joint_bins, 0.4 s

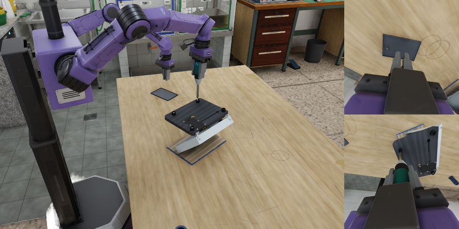R joints 137 20 25 72 -3 -95 35, 580 -254 318, -9 -1 -100, 17 -99 0, 35. L joints 113 3 17 65 -5 -60 57, 617 180 107, 0 0 -100, 40 -92 0, 10. Torso joints 757. Base. Camera 7 -1210 827, 35 76 -55, 90 -43 -1

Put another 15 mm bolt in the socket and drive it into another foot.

124 126 129 121 130 126 127 2 128 128 128 128 128 128 128 27 128 128 128 128
